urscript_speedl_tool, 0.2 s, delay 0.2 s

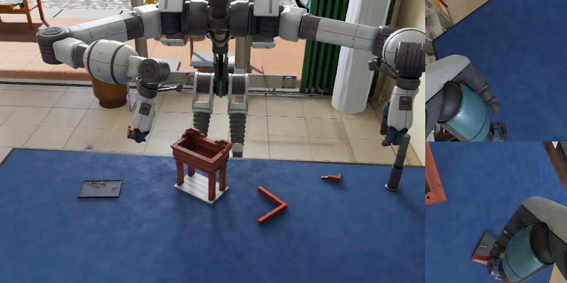R -261 836 1302, -35 86 38, -13 36 -92, 0, tips 22 46 153, 25 69 155, 9 56 78. L 526 719 1120, 1 92 40, 5 -40 92, 8, tips 22 -38 153, 23 -78 155, 9 -55 93. Base. Camera 1803, 0 55 83, 100 0 0

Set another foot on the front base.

speedl(in_tool([0.131, -0.014, -0.101, -0.34, 0.74, 0.86]), a=5) # right
rq_move(254) # right
set_thumb([0.000, 0.000, 0.000]) # right
set_index([0.000, 0.000, 0.000]) # right
set_middle([0.000, 0.000, 0.000]) # right
speedl(in_tool([0.000, 0.000, 0.000, 0.00, 0.00, 0.00]), a=5) # left
rq_move(238) # left
set_thumb([0.000, 0.000, 0.000]) # left
set_index([0.000, 0.000, 0.000]) # left
set_middle([0.000, 0.000, 0.000]) # left
set_base([0.000, 0.000, 0.00])
